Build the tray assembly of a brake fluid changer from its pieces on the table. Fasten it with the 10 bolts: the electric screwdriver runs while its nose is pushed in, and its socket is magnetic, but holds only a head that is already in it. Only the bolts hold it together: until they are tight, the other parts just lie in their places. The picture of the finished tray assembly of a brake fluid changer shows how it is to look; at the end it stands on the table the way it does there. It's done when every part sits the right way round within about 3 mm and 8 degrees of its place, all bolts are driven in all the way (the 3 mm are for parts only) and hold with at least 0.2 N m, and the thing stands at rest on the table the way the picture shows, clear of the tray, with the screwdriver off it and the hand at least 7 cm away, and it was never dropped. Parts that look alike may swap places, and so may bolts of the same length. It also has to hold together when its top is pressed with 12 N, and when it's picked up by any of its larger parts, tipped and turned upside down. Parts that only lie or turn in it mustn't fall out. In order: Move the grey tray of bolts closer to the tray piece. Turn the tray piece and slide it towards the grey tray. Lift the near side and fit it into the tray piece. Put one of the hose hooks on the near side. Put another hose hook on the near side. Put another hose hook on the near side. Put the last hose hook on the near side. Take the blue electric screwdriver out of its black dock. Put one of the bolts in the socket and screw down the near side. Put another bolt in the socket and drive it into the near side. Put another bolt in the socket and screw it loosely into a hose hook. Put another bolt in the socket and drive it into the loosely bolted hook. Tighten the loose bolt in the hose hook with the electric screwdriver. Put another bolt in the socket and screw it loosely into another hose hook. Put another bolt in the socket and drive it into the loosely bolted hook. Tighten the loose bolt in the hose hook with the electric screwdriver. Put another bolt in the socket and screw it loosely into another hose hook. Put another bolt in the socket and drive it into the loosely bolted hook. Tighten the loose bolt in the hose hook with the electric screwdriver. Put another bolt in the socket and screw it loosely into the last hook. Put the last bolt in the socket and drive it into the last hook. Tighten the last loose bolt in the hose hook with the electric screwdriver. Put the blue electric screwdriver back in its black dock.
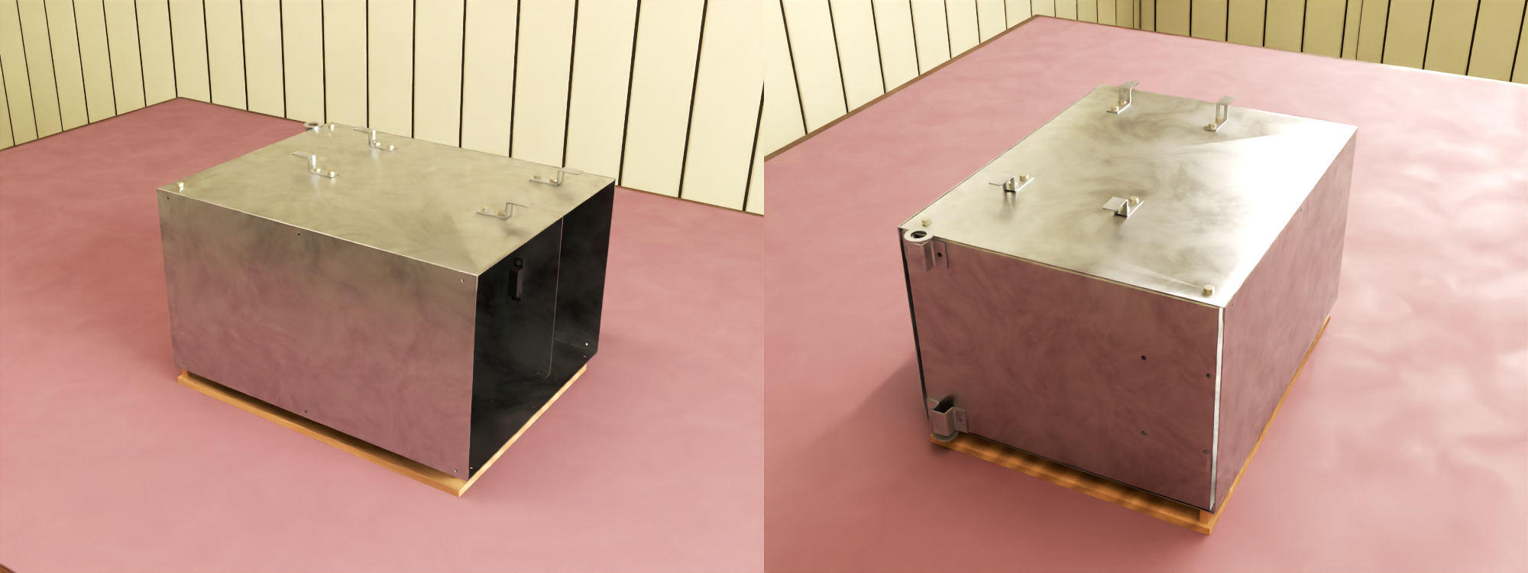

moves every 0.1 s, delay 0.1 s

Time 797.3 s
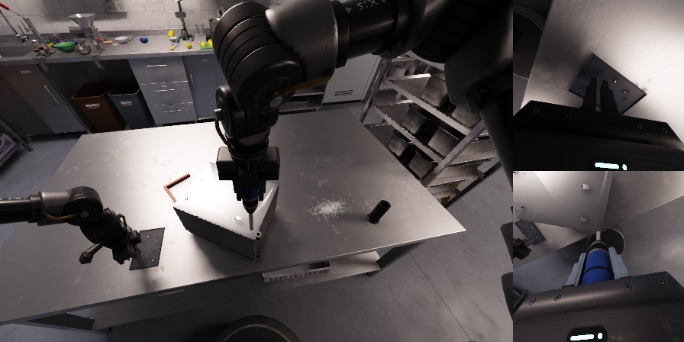C548 R496593315500600499600500500037e555506317 L395679314501600500448501585009e356569287

hold
hold
hold
hold
hold
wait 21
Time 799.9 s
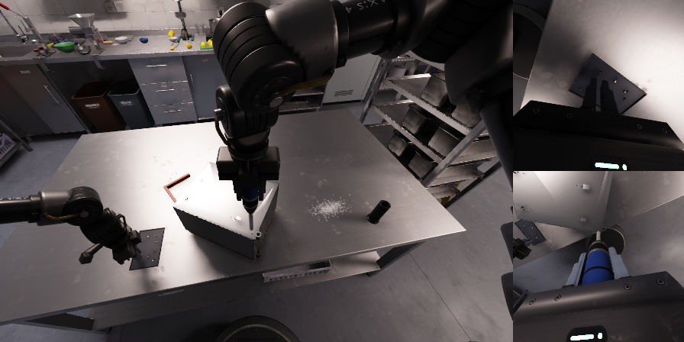C548 R496593315500600499600500500037e555506317 L395679314501600500448501585009e356569287

hold
hold
hold
hold
hold
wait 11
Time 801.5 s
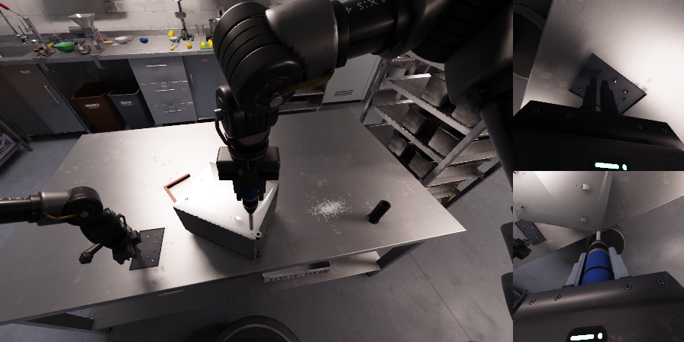C548 R496593315500600499600500500037e555506317 L395679314501600500448501585009e356569287

hold
hold
hold
hold
hold
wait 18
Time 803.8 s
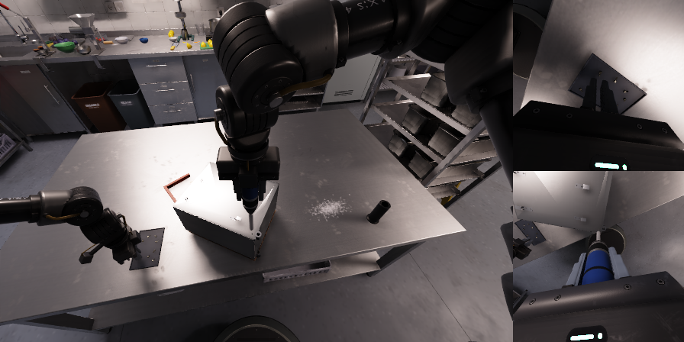C548 R496593315500600499600500500037e555506317 L395679314501600500448501585009e356569287

hold
hold
hold
hold
hold
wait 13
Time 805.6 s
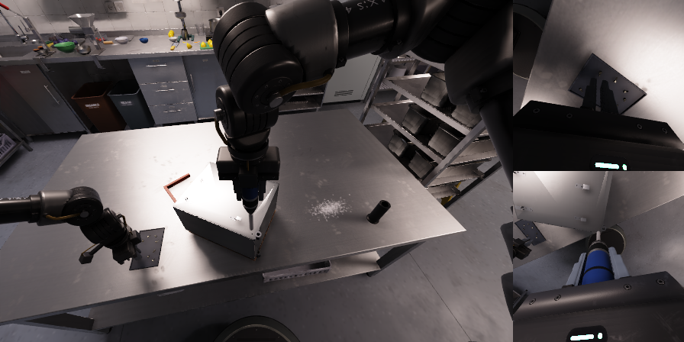C548 R496593315500600499600500500037e555506317 L395679314501600500448501585009e356569287

hold
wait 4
R500501500
R501504500
R501508501
R501512501
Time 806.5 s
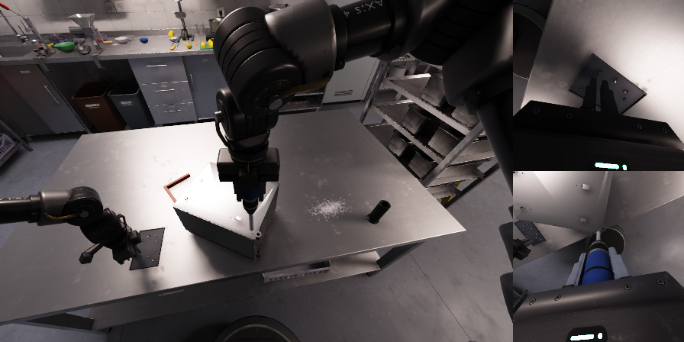C548 R496595315500600500600500500037e555508318 L395679314501600500448501585009e356569287

R500512501
R500510500
R500507499
R500505499
R500503500
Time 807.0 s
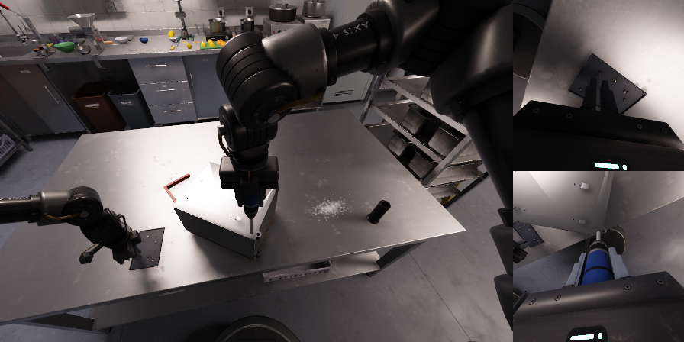C548 R496600315500600499600500500037e554511319 L395679314501600500448501585009e356569287

R500502500
hold
hold
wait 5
R501500500
R501502500
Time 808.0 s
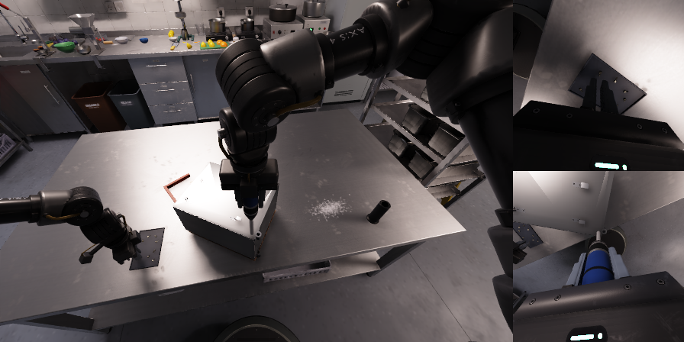C548 R496601315500600499600500500037e554512320 L395679314501600500448501585009e356569287

R501502500
R500503500
hold
hold
R500502499
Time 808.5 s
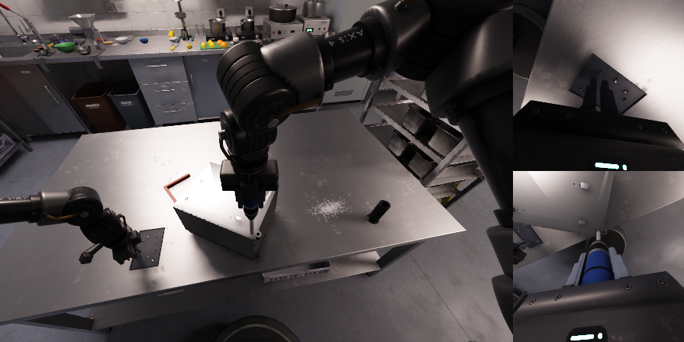C548 R496602316500600499600500500037e554513320 L395679314501600500448501585009e356569288

L500500500
R501502499
R501502500
hold
R500503501
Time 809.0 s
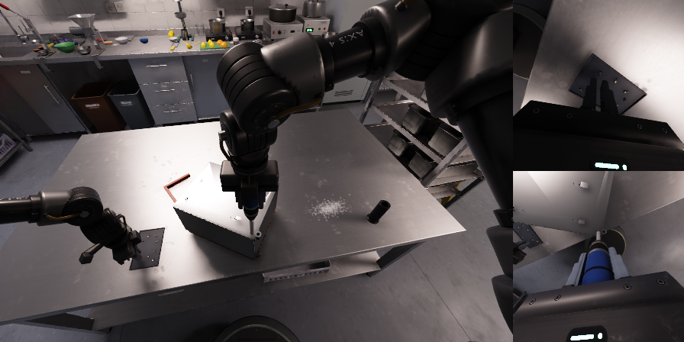C548 R496602315500600500600500500037e554513320 L395679314501600500448501585009e356569288

hold
hold
hold
hold
hold
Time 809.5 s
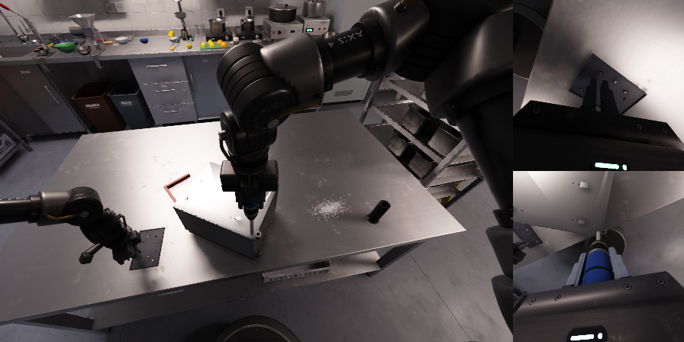C548 R496602316500600499600500500037e554513320 L395679314501600500448501585009e356569288

R500503500
hold
hold
hold
hold
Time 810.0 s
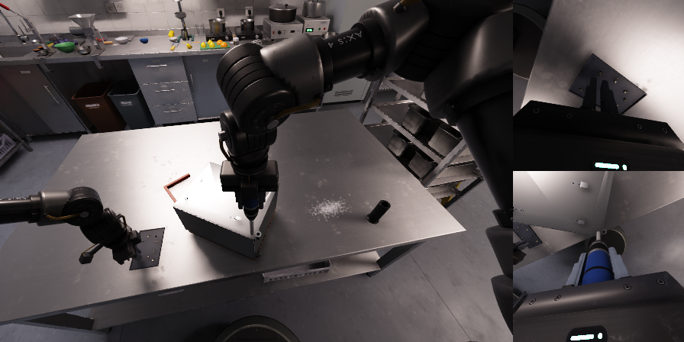C548 R496602316500600499600500500037e554513320 L395679314501600500448501585009e356569288

hold
hold
hold
hold
hold
